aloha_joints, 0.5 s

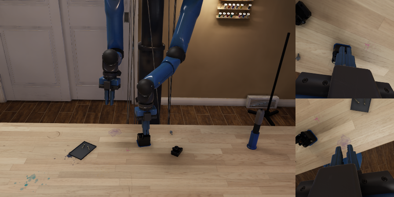R joints -1 -5 119 -3 -102 12, 434 -221 198, 20 -4 -98, -21 -98 0, 14. L joints -31 28 59 -4 -83 43, 546 -41 105, 10 3 -99, 20 -98 0, 3. Torso joints 781. Base. Camera 1633 -74 877, -88 3 -48, 2 100 3
[-0.535, 0.481, 1.037, -0.078, -1.445, 0.742, 0.03, -0.012, -0.094, 2.084, -0.047, -1.784, 0.206, 0.15, 0.781, 0.000, 0.000, 0.000]

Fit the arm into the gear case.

[-0.548, 0.528, 0.898, -0.082, -1.368, 0.833, 0.00, -0.011, -0.093, 2.083, -0.045, -1.784, 0.205, 0.15, 0.781, 0.000, 0.000, 0.000]
